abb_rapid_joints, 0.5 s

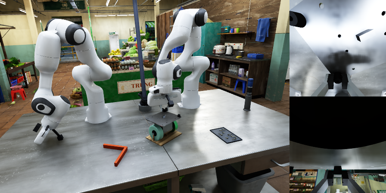R joints -14 27 -35 147 -142 23 9, 266 -693 20, 0 -64 -77, 100 0 0, 15. L joints 18 5 29 149 -4 27 51, 353 31 131, 0 -1 -100, 0 -100 1, 15. Camera 1300 -319 541, -92 23 -31, 25 97 -5
T_ROB_R: MoveAbsJ [-14.2,26.7,-34.9,147.5,-142.3,22.7,8.8], vmax, fine, tool0;
T_ROB_R: g_MoveTo 15.5;
T_ROB_L: MoveAbsJ [18.3,4.8,29.1,149.0,-3.6,26.8,51.0], vmax, fine, tool0;
T_ROB_L: g_MoveTo 14.6;

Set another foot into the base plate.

T_ROB_R: g_MoveTo 0.2;
T_ROB_L: g_MoveTo 26.6;
